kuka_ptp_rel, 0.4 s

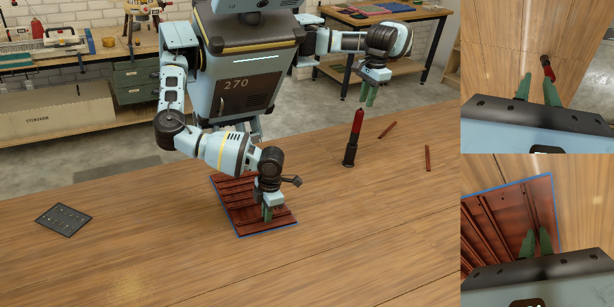R joints 96 23 -86 79 -107 83 -32, 554 -118 781, 0 0 -100, 100 -3 0, 11. L joints 120 58 -72 116 -78 108 149, 430 280 1054, 0 0 -100, -100 3 0, 25. Torso joints 409. Base. Camera 1305 -531 1604, -77 30 -57, 35 94 1

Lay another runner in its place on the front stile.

R: PTP_REL {A1 0.33, A2 0.02, A3 0.27, A4 -0.08, A5 0.56, A6 0.48, A7 -0.35}
R: GRIP(25.3)
L: PTP_REL {A1 1.15, A2 2.54, A3 -2.89, A4 0.01, A5 -0.67, A6 -1.85, A7 -8.16}
L: GRIP(32.3)
SET_torso({t1 -1.3})
